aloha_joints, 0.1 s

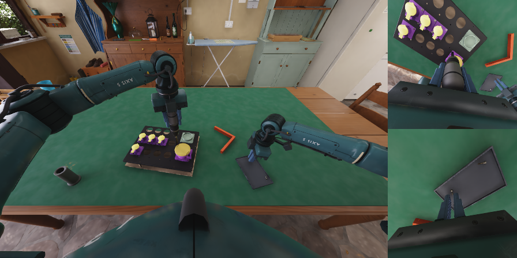R joints 61 55 -79 101 -107 79 145, 444 -263 30, 1 4 -100, -99 16 0, 8. L joints 86 24 -78 88 -92 100 -102, 487 79 209, -3 -3 -100, 26 -96 2, 35. Torso joints 366. Base. Head 0 44. Camera 112 0 537, 72 0 -70, 0 -100 0
[1.503, 0.423, -1.364, 1.532, -1.597, 1.737, -1.776, 0.32, 1.071, 0.955, -1.371, 1.757, -1.865, 1.372, 2.525, 0.08, 0.366, 0.000, 0.000, 0.000, 0.001, 0.769]

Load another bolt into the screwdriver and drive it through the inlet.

[1.499, 0.424, -1.365, 1.535, -1.601, 1.733, -1.775, 0.23, 1.067, 0.944, -1.383, 1.736, -1.861, 1.353, 2.577, 0.08, 0.369, 0.000, 0.000, 0.000, 0.001, 0.768]
